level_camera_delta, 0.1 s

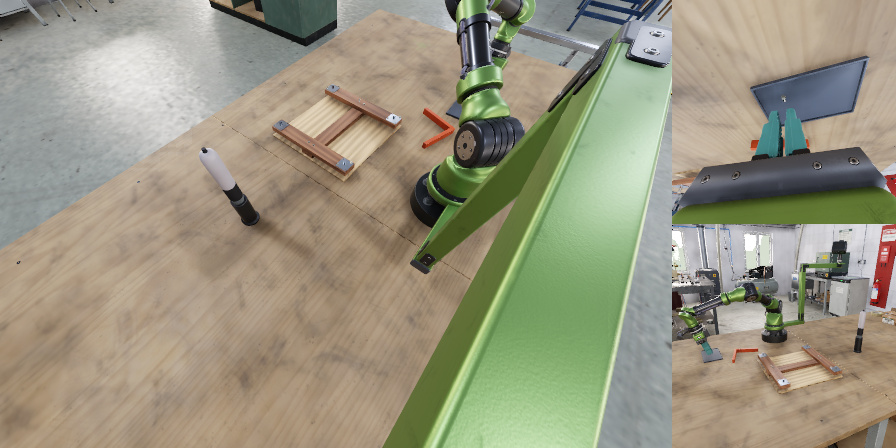R 453 482 751, -23 94 -26, 74 0 -67, 10. Camera 527, 0 88 47, 100 0 0

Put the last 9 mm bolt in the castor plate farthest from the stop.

R503503499500502500500
